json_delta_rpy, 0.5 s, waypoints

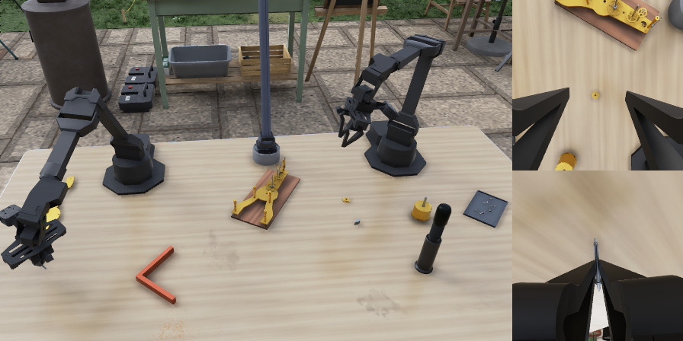R 473 -662 49, -21 -25 -95, 76 -65 0, 3. L 253 194 233, 1 -27 -96, -99 10 -4, 54. Camera 1282 -183 918, -79 9 -60, 11 99 0

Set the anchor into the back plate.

{"right": {"position": {"x": 38.1, "y": 86.8, "z": 30.0}, "rotation": {"roll": 9.0, "pitch": -9.7, "yaw": -9.9}, "grip": 0.00}, "left": {"position": {"x": 22.1, "y": -17.9, "z": 18.8}, "rotation": {"roll": -1.7, "pitch": -3.8, "yaw": -0.3}, "grip": 0.87}}
